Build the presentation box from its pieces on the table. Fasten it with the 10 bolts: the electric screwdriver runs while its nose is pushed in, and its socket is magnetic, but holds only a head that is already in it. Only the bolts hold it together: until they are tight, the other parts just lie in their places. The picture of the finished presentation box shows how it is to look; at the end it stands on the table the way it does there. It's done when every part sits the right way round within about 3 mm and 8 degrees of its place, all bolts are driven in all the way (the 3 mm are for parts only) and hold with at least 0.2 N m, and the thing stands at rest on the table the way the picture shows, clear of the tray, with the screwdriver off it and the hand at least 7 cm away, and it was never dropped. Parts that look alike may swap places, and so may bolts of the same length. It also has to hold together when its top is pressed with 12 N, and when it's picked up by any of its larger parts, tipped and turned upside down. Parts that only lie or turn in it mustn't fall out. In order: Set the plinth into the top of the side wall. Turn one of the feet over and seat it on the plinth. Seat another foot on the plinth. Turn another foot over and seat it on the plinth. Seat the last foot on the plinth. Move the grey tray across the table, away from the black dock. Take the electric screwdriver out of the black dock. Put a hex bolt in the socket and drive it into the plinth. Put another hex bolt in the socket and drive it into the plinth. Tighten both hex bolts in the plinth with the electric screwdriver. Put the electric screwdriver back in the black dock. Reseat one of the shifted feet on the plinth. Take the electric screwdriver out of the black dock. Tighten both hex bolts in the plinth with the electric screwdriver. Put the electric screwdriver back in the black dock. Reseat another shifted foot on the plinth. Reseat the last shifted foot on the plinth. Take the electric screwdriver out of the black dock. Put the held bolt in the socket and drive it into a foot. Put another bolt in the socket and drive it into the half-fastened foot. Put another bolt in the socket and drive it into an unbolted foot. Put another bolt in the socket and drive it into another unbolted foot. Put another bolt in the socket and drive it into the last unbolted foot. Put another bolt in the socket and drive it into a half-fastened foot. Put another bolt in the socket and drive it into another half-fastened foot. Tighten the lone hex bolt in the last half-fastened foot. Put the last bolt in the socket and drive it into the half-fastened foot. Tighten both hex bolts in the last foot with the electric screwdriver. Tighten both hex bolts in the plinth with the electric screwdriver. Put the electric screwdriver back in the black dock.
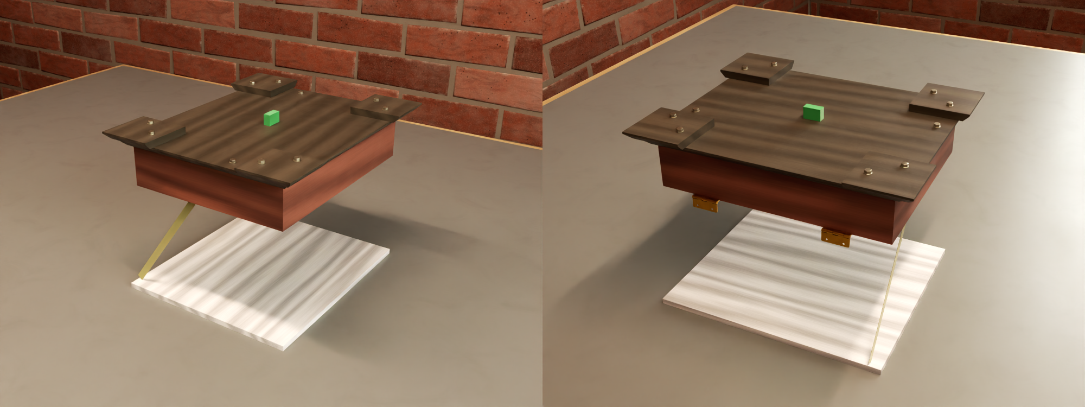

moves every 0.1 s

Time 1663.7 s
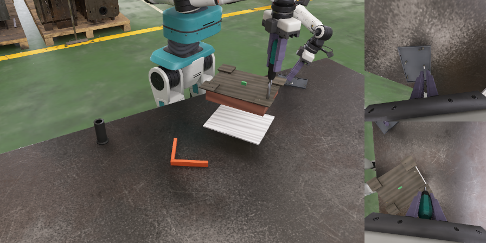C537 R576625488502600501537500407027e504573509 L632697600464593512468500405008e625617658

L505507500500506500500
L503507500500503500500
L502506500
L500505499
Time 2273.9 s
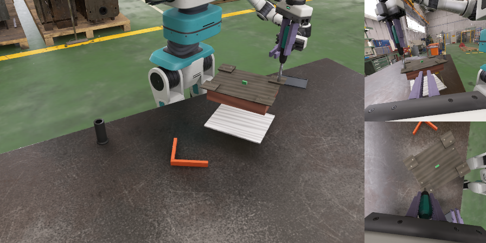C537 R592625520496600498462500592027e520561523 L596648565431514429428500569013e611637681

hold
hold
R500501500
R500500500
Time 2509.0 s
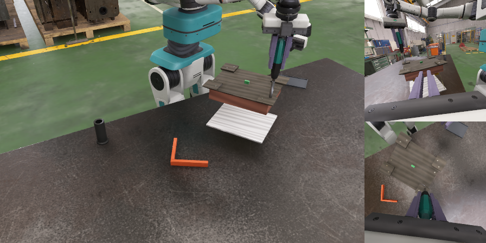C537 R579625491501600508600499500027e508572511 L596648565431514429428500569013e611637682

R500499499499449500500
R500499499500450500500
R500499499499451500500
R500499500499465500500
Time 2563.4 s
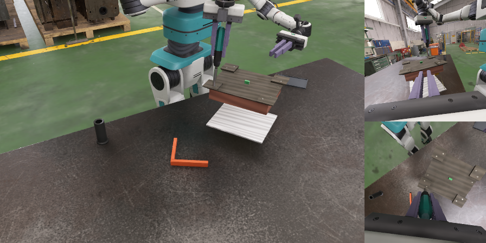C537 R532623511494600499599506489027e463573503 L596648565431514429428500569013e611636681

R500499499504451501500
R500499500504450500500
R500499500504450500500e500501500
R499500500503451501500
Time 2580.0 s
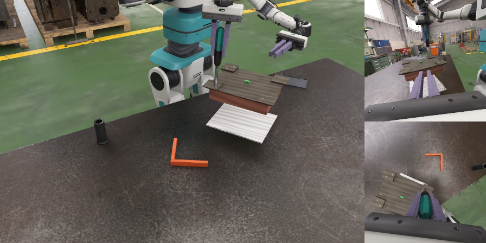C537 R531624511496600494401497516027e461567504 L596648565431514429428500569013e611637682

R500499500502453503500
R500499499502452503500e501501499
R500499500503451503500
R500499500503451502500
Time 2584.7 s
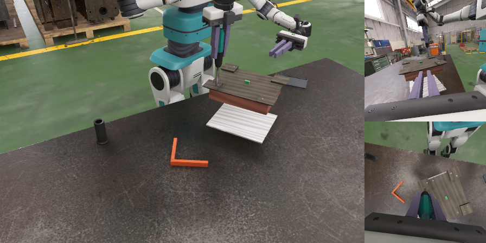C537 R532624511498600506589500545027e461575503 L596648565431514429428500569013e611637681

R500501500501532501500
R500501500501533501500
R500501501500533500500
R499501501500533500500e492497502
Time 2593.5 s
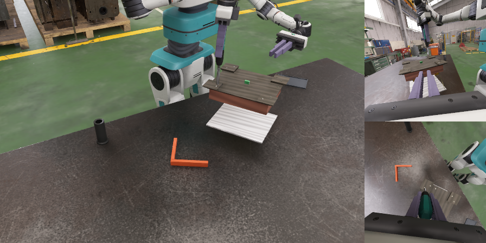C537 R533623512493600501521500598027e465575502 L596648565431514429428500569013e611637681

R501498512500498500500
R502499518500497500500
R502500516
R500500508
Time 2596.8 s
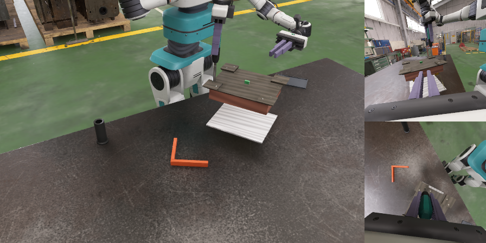C537 R530624519493600501518500598027e463576502 L596648565431514429428500569013e611637681

hold
hold
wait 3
R500501500
R501502500
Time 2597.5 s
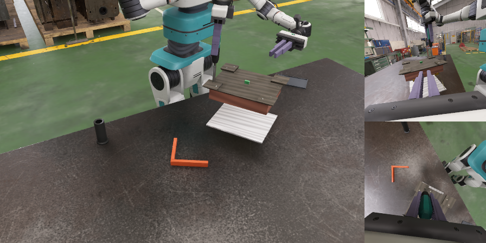C537 R530624519493600501518500598027e463576502 L596648565431514429428500569013e611637681

R501502500500511500500e499497500
R501502501500525500500
R501502501500532500500
R500502500500533500500
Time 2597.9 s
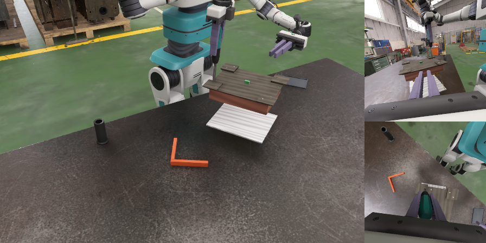C537 R530625519494600504553500585027e463575502 L596648565431514429428500569013e611637681

R500502500500533500500
R499502500500533499500
R499502499500533500500e491498502
R499502499500533500500
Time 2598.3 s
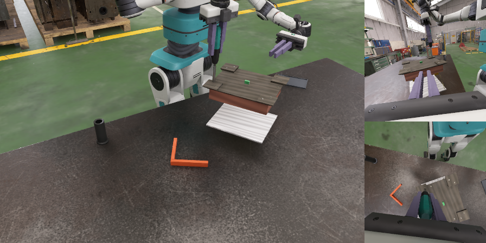C537 R530625518497600506587500549027e460575503 L596648565431514429428500569013e611637682

R500501499500533500500
R501501499500533500500
R501502500500533500500
R500502501500533500500
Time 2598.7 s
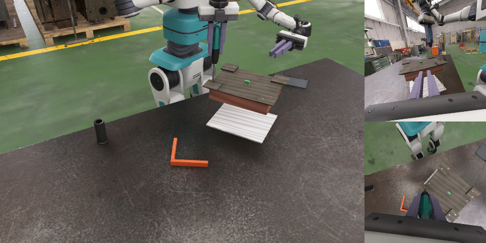C537 R530625518500600506600500500027e458575503 L596648565431514429428500569013e611637682

R500502501500533500500
R500502502501533500500e494497501
R500502502501533500500
R499502501500533500500
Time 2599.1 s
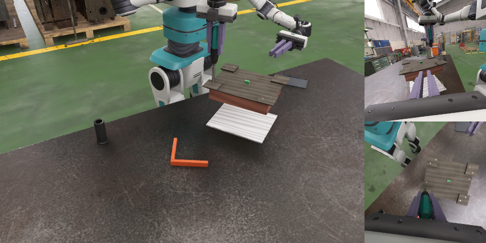C537 R530625519504600505587500452027e455574504 L596648565431514429428500569013e611636681

R499502500500533500500
R499501500501533500500
R499501500501533500500
R500502500500533500500
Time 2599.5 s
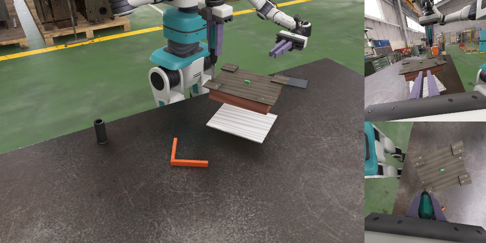C537 R530624518506600503553499415027e453574504 L596648565431514429428500569013e611637681

R500502501500532500500e498496501
R501501501501532500500
R501501500501533500500
R500502500500533500500
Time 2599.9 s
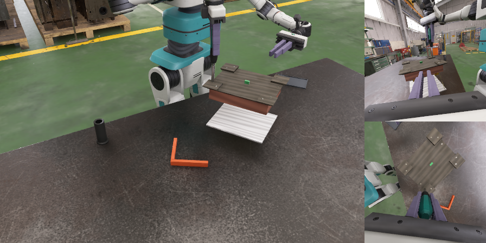C537 R530624518507600500506500400027e453573505 L596648565431514429428500569013e611637681

R499502500500533500500
R500502500500533500500
R500502500500533500500e501495501
R500502499500533500500
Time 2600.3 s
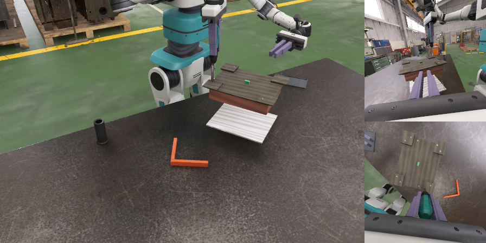C537 R529625519506600497456500410027e453571505 L596648565431514429428500569013e611637682

R500501499500533500500
R501501499500533500500
R501502499500533500500
R501502499500533500500
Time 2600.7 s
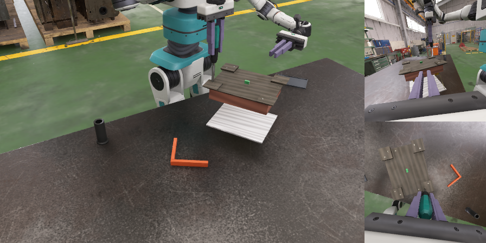C537 R530625518504600495418500443027e455570505 L596648565431514429428500569013e611637682

R500502500500533500500
R500502500500533500500e504494500
R499501500500532500500
R499501500500532500500
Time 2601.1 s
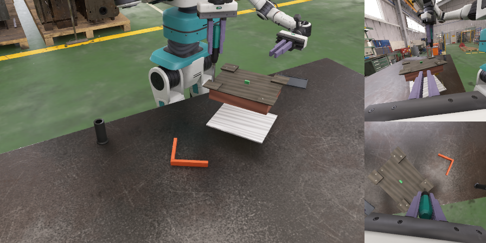C537 R529624518501600493401500489027e457568505 L596648565431514429428500569013e611637681

R499502500500533500500
R500502500500533500500
R500502500501533500500
R500502501501532500500
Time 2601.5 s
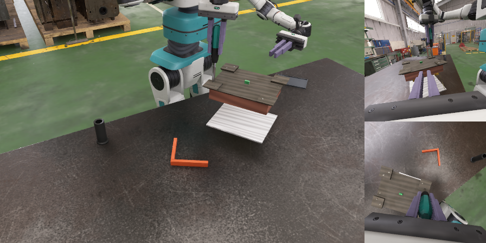C537 R529625518497600493408500539027e459567504 L596648565431514429428500569013e611637681

R500502501500522500500
Re501497501
hold
R500502500
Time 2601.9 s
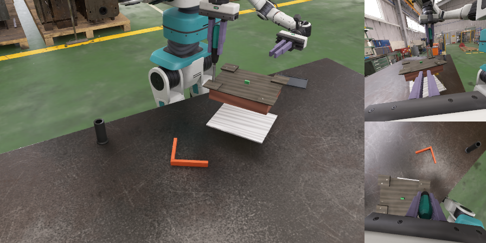C537 R529625519496600493414500551027e460566505 L596648565431514429428500569013e611637682

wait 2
R501500500
R501499500501499500500
R500497500501497500500
R500496500500490500500
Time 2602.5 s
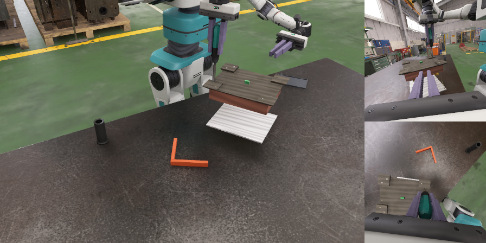C537 R530624519496600494413500549027e460566505 L596648565431514429428500569013e611637682

R500497501501477501500
R500499501502465503500
R501499500502458503500
R501499500502454502500e500501499
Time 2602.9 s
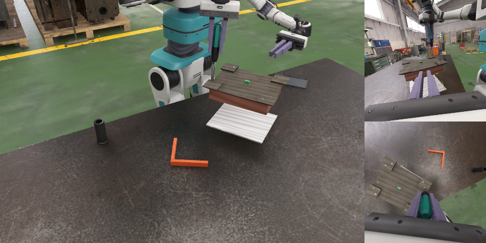C537 R530624519496600495400496503027e461567504 L596648565431514429428500569013e611637682

R500499500502453502500
R499499500503453502500
R500499500503453502500
R501499500503453502500
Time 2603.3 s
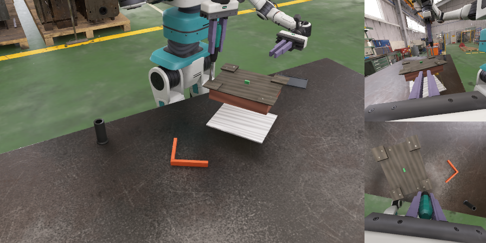C537 R530623518496600496423494436027e461569504 L596648565431514429428500569013e611637681

R500500501502452502500e501501500
R500500500502452502500
R500499500503453502500
R500500500503453502500
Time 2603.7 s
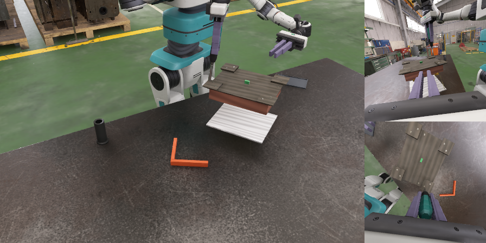C537 R530624518495600497486496401027e461570503 L596648565431514429428500569013e611637682

R500500500503453502500e501502499
R500499500503453502500
R500499500503453501500
R500500500503452501500
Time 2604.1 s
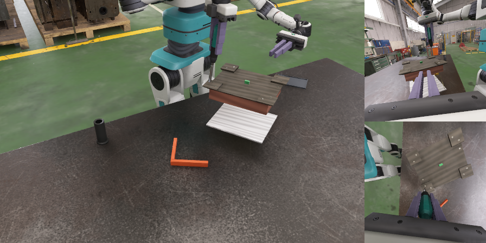C537 R530624518495600498555501417027e462572503 L596648565431514429428500569013e611637681

R499499500503452502500e501501500
R500498501504453502500
R500498501504453501500
R500499500503453501500
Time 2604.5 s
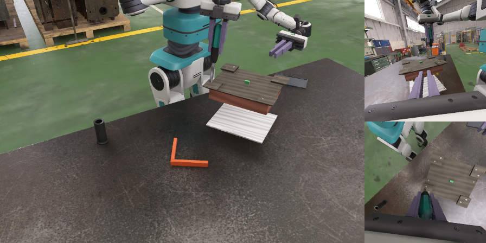C537 R530624519494600499597505475027e462573503 L596648565431514429428500569013e611637682

R500499500503453501500e501501499
R500499500503452501500
R500499500503452501500
R500500500503453501500
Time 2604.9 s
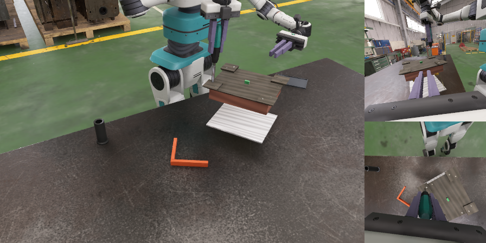C537 R530624519493600499589506546027e463575502 L596648565431514429428500569013e611637681

R500499500504453500500e500501500
R500499500504453500500e497494501
R500498500503454500500
R500499500503459500500
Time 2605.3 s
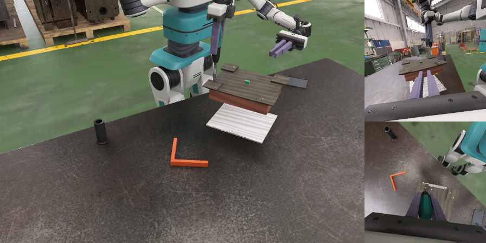C537 R530623519493600500537502593027e463574502 L596648565431514429428500569013e611637681

R500501501502472500500e500500500
R500500501501484500500
R500499501500493500500
R500499500500498500500
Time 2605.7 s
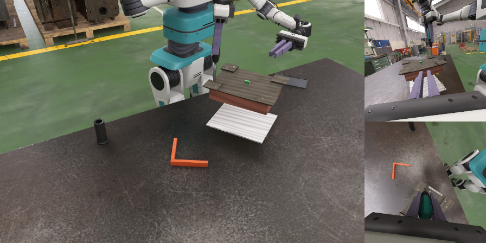C537 R530624519493600500508500600027e463574502 L596648565431514429428500569013e611637681

R500500499
hold
hold
hold
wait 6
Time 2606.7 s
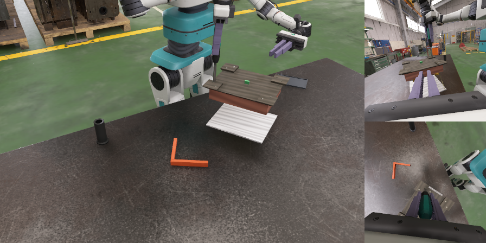C537 R530624519493600500508500600027e463574502 L596648565431514429428500569013e611637681

R500501501
R500502501500507500500
R500502501500521500500
R500502501500530500500
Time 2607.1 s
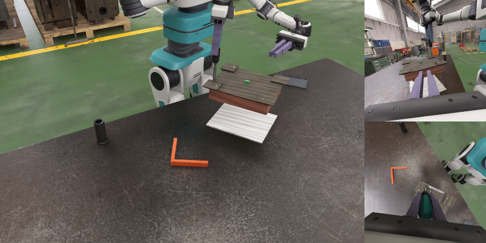C537 R530624519493600501528501596027e463575502 L596648565431514429428500569013e611637681

R500502501500533500500
R500502500501533500500
R500502500501533499500e493498501
R500502500500533499500
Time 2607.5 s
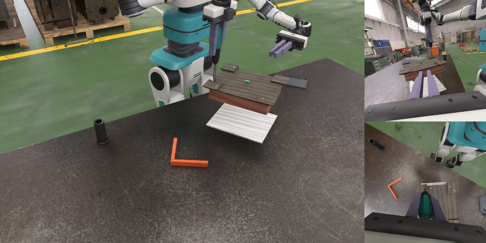C537 R530625519495600505571500570027e461574503 L596648565431514429428500569013e611637681

R500501500500533500500
R500501500500533500500
R500501500500533500500
R500501500500533500500
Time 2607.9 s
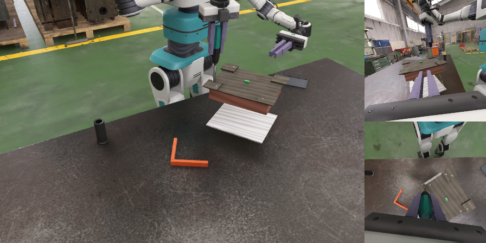C537 R530624519499600506596500527027e459574503 L596648565431514429428500569013e611637681

R500501500501533500500e494497502
R500502501501533500500
R499502501501533500500
R499502501501532500500
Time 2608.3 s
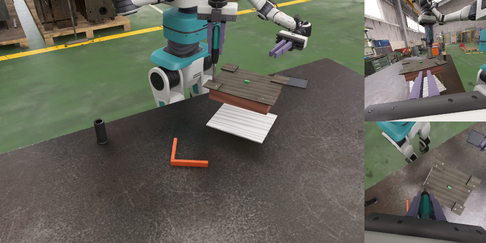C537 R530625519502600506597499476027e456573504 L596648565431514429428500569013e611637682

R498502501501532500500
R499502501500533500500
R499502500500533501500
R500502499501533501500e496496501
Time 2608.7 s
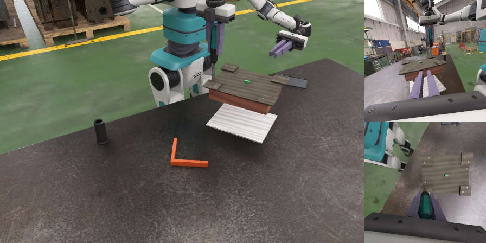C537 R530625519505600504574499432027e454573504 L596648565431514429428500569013e611637682

R500501499501533500500
R501501500500532500500
R501502500500532500500
R500501501500533500500
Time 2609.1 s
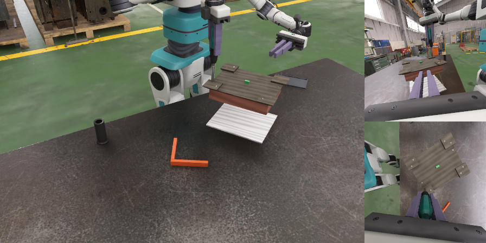C537 R530625518506600502532500405027e453572505 L596648565431514429428500569013e611637681

R499500501500533500500
R499501501500533500500
R499501500501533500500e498496501
R499501500501532500500
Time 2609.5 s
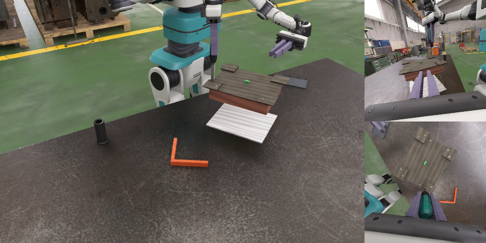C537 R529624519507600499481500402027e453571505 L596648565431514429428500569013e611637681

R500502500500532500500
R500502500500533500500
R501501500500533500500
R501501500500533500500
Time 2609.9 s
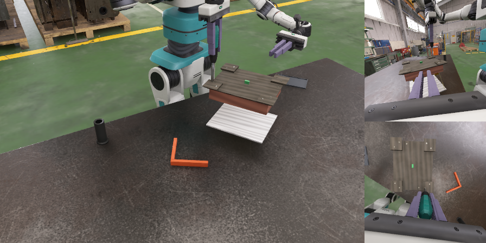C537 R529624519505600495436500423027e454570505 L596648565431514429428500569013e611637681

R502501500500533500500e505494500
R501501500500532500500
R501501500500532500500
R500501500500533500500
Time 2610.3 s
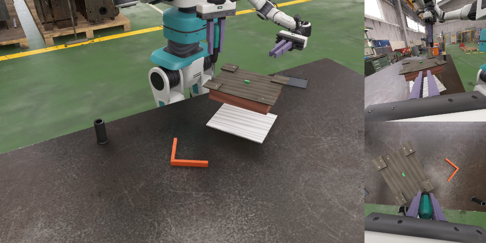C537 R529624519502600493407500463027e456568505 L596648565431514429428500569013e611637681

R500501500500533500500
R500502500500533500500
R500502499500533500500e503495500
R500501499500532500500
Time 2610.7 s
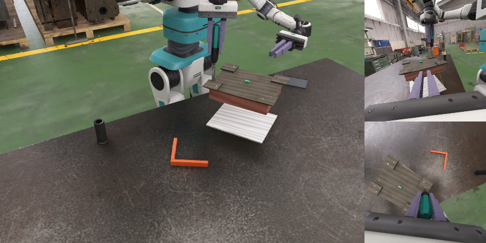C537 R529624519499600493401500513027e458566505 L596647565431514429428500569013e611637681

R501501499500532500500
R501502499500525500500
R501502499499512500500
hold
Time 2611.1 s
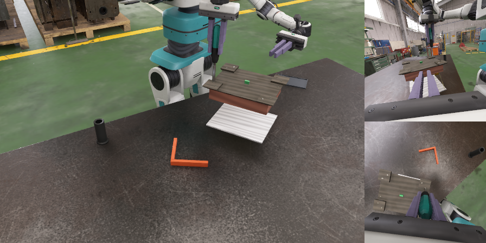C537 R530625519497600494409500542027e460565505 L596648565431514429428500569013e611637681

R500502499500500500500
hold
hold
R500501500
R500500500
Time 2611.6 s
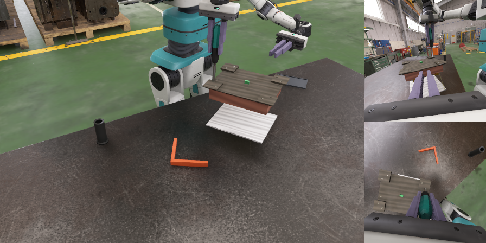C537 R530625519497600494409500542027e459565505 L596648565431514429428500569013e611637681

R500499500
R500498500500496500500
R500496500500492501500
R500496500501481501500
